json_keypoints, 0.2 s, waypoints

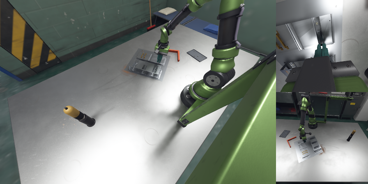R 370 -71 37, 1 -3 -100, -90 -44 0, 5. Camera 31 455 531, 39 -35 -85, -66 -75 0
{"arm": {"points": [368.8, -68.3, 157.2, 381.5, -65.8, 37.3, 359.1, -76.9, 37.3]}}

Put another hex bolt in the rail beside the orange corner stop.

{"arm": {"points": [369.5, -68.9, 155.2, 380.0, -67.5, 35.3, 362.1, -76.4, 35.3]}}
